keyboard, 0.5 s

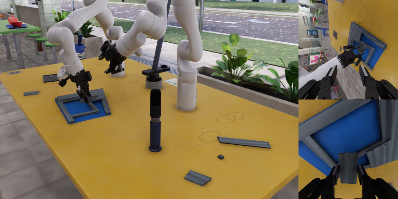R -297 462 1132, 22 95 22, -7 -21 98, 43. L -183 280 1043, -61 57 55, 41 82 -39, 54. Camera 536, 0 39 92, 100 0 0

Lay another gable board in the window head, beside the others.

R> d14 f3 w30 k4 q12 j3 x6
